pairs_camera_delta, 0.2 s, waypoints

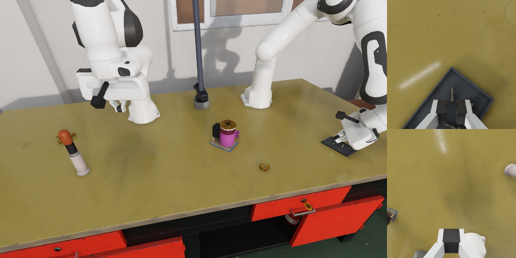R -232 -66 597, 4 83 56, -99 -2 11, 0. L 634 40 824, -55 51 66, 41 -53 75, 10. Camera 563, -4 -83 -56

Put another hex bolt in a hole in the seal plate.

R: position x=+0 y=-1 z=+0 grip=+1 | L: position x=-2 y=+4 z=+4
